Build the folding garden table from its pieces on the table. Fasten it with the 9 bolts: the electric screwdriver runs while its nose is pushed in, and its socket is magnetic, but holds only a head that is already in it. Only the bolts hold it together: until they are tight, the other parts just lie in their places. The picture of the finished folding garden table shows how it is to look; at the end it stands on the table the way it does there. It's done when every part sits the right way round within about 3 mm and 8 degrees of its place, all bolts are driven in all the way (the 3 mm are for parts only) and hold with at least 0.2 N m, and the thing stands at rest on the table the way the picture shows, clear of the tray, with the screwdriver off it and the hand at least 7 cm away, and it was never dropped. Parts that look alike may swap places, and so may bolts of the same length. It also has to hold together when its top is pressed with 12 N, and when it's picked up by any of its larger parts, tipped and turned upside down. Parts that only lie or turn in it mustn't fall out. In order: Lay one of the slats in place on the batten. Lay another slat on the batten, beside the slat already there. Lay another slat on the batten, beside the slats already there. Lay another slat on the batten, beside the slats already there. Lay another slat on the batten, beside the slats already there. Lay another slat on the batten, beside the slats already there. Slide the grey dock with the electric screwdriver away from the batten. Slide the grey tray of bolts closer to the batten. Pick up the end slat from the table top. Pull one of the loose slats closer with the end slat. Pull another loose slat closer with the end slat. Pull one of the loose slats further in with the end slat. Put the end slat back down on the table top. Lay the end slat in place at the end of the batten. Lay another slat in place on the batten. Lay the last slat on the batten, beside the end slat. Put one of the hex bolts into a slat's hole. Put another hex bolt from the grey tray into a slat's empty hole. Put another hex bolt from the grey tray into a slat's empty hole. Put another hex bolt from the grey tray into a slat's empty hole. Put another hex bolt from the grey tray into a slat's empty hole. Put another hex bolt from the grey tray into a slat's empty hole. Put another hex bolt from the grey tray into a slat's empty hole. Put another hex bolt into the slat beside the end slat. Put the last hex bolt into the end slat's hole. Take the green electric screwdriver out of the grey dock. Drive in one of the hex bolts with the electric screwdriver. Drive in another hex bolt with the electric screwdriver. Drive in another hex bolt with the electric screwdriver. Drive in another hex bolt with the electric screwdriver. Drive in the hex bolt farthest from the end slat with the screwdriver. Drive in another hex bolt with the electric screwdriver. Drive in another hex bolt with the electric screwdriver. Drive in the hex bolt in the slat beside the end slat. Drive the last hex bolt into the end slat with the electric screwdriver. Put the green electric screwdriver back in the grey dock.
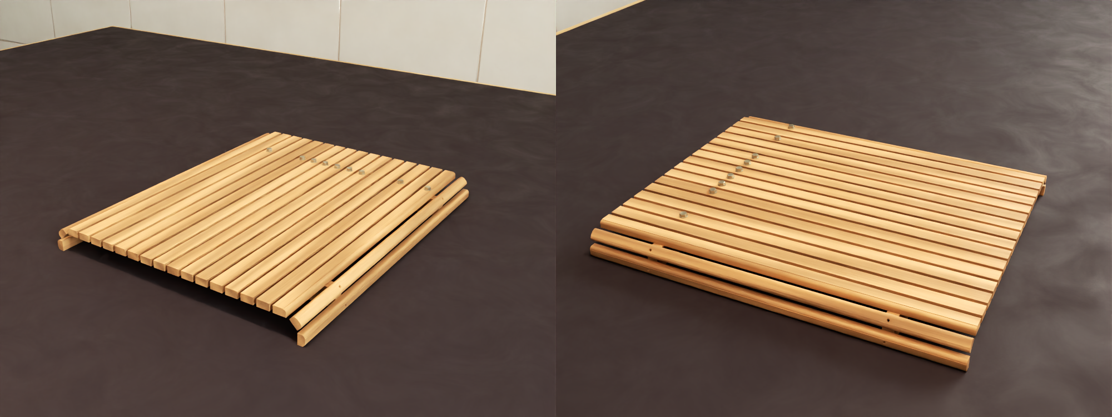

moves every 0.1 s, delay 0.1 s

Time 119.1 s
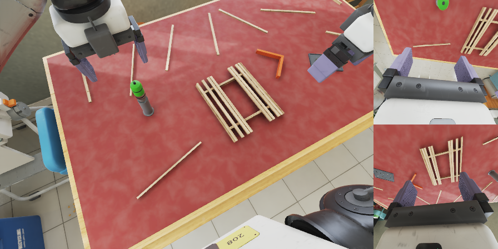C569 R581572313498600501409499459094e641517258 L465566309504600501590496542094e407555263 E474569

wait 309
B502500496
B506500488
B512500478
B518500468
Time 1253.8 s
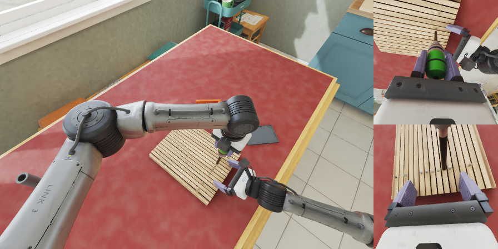C557 R533659296435554553564502577094e633613237 L529624307502600497578496437037e448577297 E500558

hold
hold
hold
hold
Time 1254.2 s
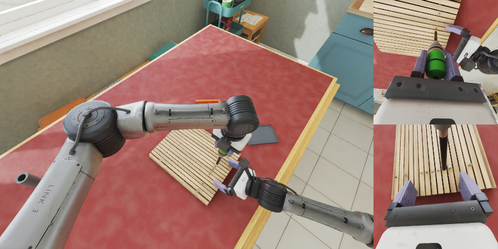C557 R533659296435554553564502577094e633613237 L529624307502600497578496437037e448577297 E500558

hold
hold
hold
hold
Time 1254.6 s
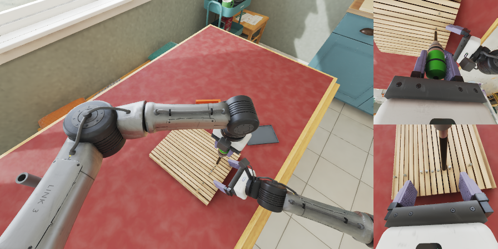C557 R533659296435554553564502577094e633613237 L529624307502600497578496437037e448577297 E500558

hold
hold
hold
hold
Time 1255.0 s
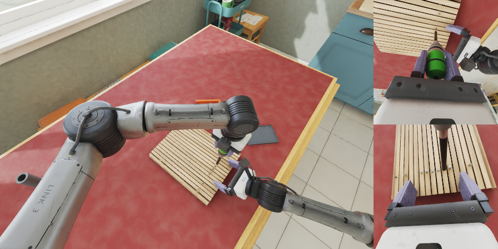C557 R533659296435554553564502577094e633613237 L529624307502600497578496437037e448577297 E500558

hold
L499503499
hold
hold
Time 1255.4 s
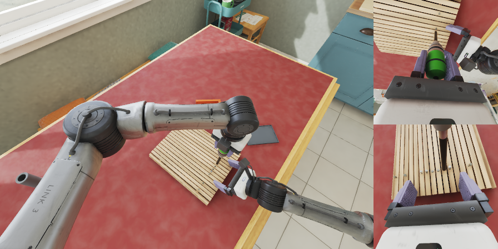C557 R533659296435554553564502577094e633613237 L529624307502600497578496437037e448577297 E500558

L500503500
L500504500
hold
L500504500
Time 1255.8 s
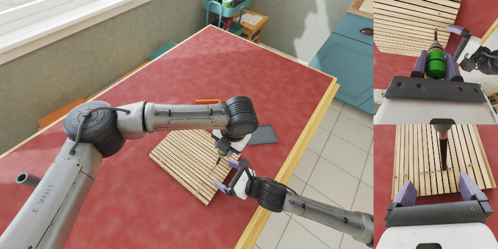C557 R533659296435554553564502577094e633613237 L529625307502600497578496437037e448577297 E500558

hold
hold
L499504499
hold
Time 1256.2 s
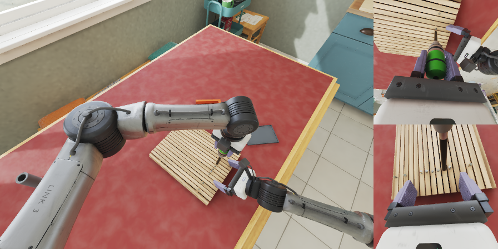C557 R533659296435554553564502577094e633613237 L529625307502600497578496437037e448577297 E500558

hold
hold
hold
hold
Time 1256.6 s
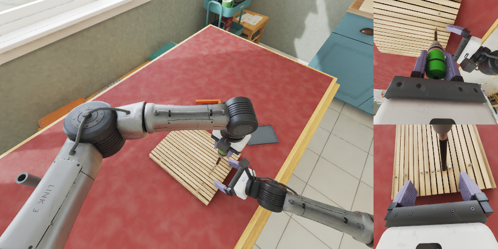C557 R533659296435554553564502577094e633613237 L529625307503600497578496437037e448577297 E500558

L500504500
hold
hold
hold
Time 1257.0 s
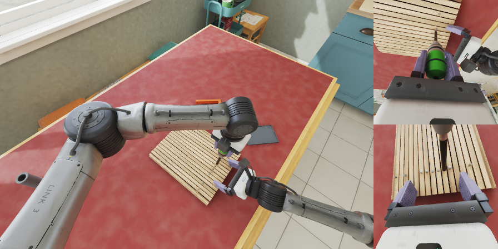C557 R533659296435554553564502577094e633613237 L529625307502600497578496437037e448577297 E500558

hold
hold
L500504499
hold
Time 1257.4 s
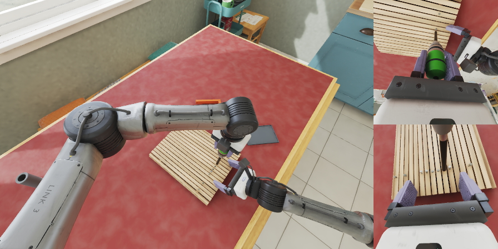C557 R533659296435554553564502577094e633613237 L529625307502600497578496437037e448577297 E500558

hold
hold
L500504500
hold
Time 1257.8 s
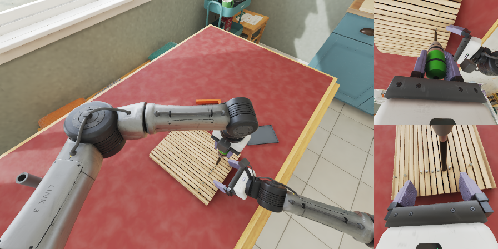C557 R533659296435554553564502577094e633613237 L529625307502600497578496437037e448578297 E500558

hold
hold
hold
L499504499
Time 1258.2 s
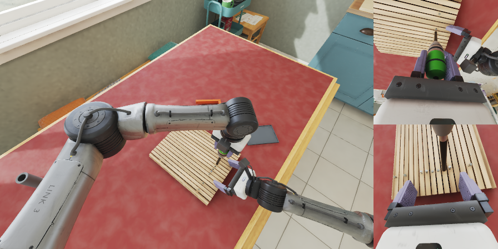C557 R533659296435554553564502577094e633613237 L529626307502600497578496437037e448578297 E500558

hold
hold
hold
L500504500
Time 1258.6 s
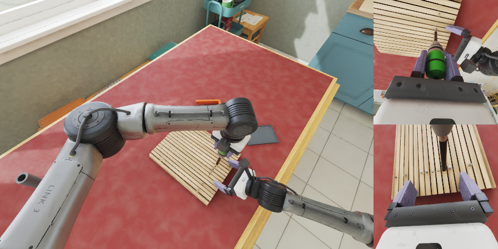C557 R533659296435554553564502577094e633613237 L529626307503600497578496437037e448578297 E500558

hold
hold
hold
hold
hold
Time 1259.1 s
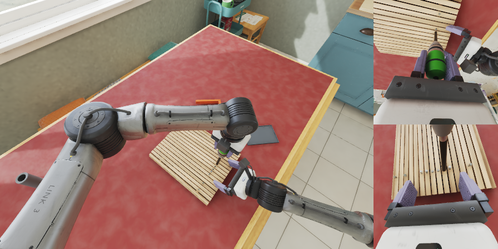C557 R533659296435554553564502577094e633613237 L529626307502600497578496437037e448578297 E500558

hold
hold
hold
hold
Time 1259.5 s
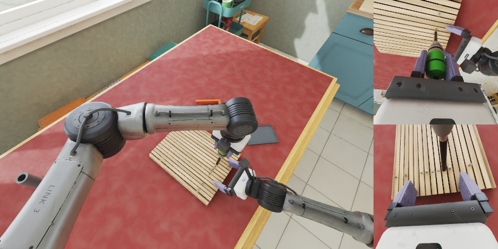C557 R533659296435554553564502577094e633613237 L529626307502600497578496437037e448578297 E500558

hold
hold
hold
hold
hold
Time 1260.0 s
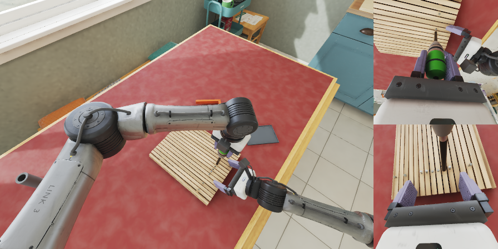C557 R533659296435554553564502577094e633613237 L529626307502600497578496437037e448578297 E500558

hold
hold
hold
hold
hold
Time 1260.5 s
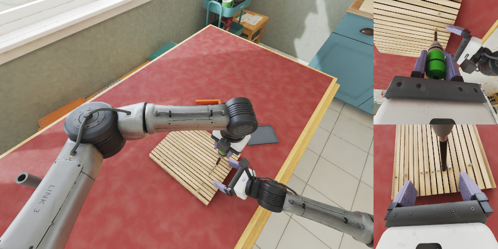C557 R533659296435554553564502577094e633613237 L529626307502600497578496437037e448578297 E500558

hold
hold
hold
hold
hold
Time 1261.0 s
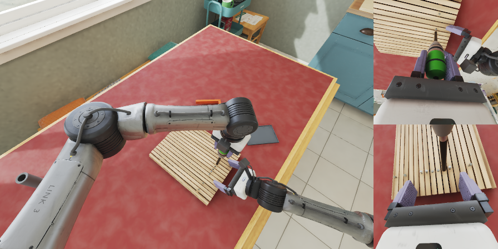C557 R533659296435554553564502577094e633613237 L529626307502600497578496437037e448578297 E500558

hold
hold
hold
hold
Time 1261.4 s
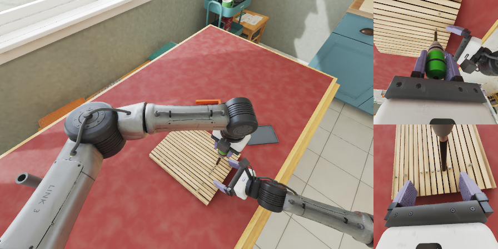C557 R533659296435554553564502577094e633613237 L529626307502600497578496437037e448578297 E500558

hold
hold
hold
hold
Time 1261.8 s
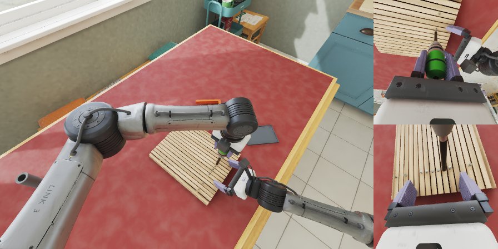C557 R533659296435554553564502577094e633613237 L529626307502600497578496437037e448578297 E500558

hold
hold
hold
hold
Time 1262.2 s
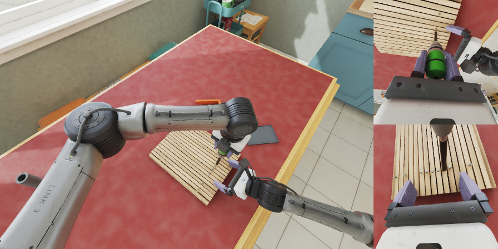C557 R533659296435554553564502577094e633613237 L529626307502600497578496437037e448578297 E500558

hold
hold
hold
hold
